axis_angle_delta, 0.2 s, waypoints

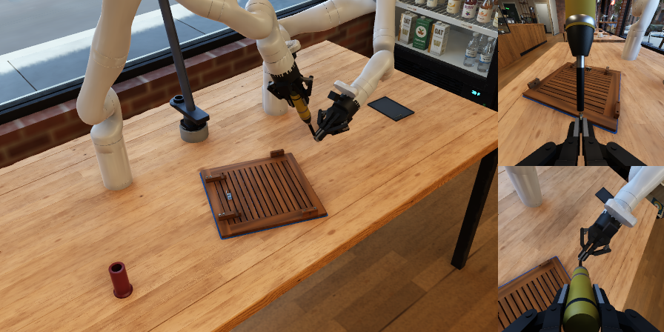R 400 124 1031, -1 44 -90, 80 54 26, 33. L 398 228 864, 0 -88 -47, -100 -1 1, 2. Camera 1337 -752 1770, -64 47 -61, 62 79 -4

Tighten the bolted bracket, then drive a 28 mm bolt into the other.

right position: -0.1 0.3 -0.3; rotation: 0.12 0.36 -0.92 0.8; gripper: 2.3
left gripper: 0.2
